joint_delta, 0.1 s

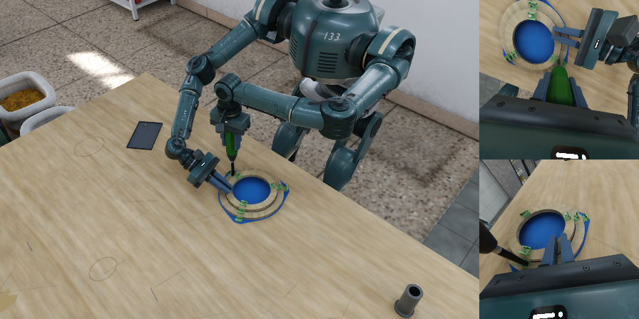R joints 63 19 -86 51 -39 66 -100, 513 3 799, -24 85 -46, 96 27 0, 8. L joints 89 8 -90 85 -91 90 -87, 448 -37 923, 1 0 -100, 27 -96 1, 34. Torso joints 360. Base. Camera 1043 619 1759, -48 -51 -72, -70 71 -3

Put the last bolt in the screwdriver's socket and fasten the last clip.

R499498499496499501499501 L497499498496500499495466
